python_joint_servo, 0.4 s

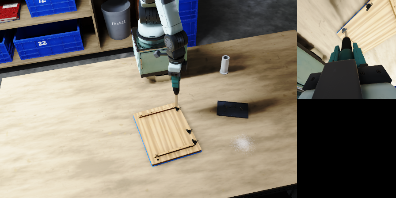R joints 11 22 20 135 -17 25 -41, 328 10 206, 0 0 -100, 90 -43 0, 36. Camera 1352 -247 1173, -70 9 -71, 18 98 -6
arm.servo_j([0.193, 0.378, 0.355, 2.363, -0.303, 0.432, -0.716])
arm.gripper.move(0.036)

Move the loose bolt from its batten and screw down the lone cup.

arm.servo_j([0.152, 0.425, 0.322, 2.353, -0.337, 0.394, -0.677])
arm.gripper.move(0.000)
